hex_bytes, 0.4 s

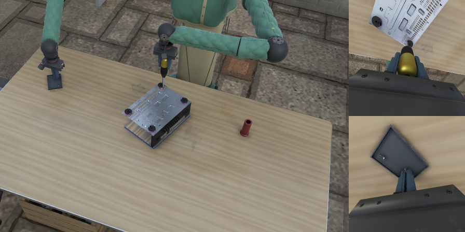R -568 1538 1538, 0 100 0, -95 0 30, 2. L 43 1286 1400, 0 100 0, -95 0 31, 37. Base. Camera 1554, 6 77 64, 100 -7 0

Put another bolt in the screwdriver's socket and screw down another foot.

800800800800800800F377FF7FE814800800800FC8800800800
